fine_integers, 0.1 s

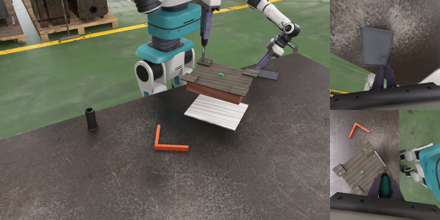R 343 -144 325, -2 -2 -100, -88 48 0, 27. L 434 242 44, -40 -31 -86, 60 -80 1, 8. Base. Camera 1045 -1125 802, -56 58 -59, 72 69 0
34311,-14359,32473,15889,-26807,179,2679,43402,24183,4400,27310,9130,-7322,800,0,0,0

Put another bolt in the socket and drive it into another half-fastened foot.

34313,-14367,32278,15913,-26794,169,0,43415,24201,4362,27308,9130,-7324,900,-2,-5,-4
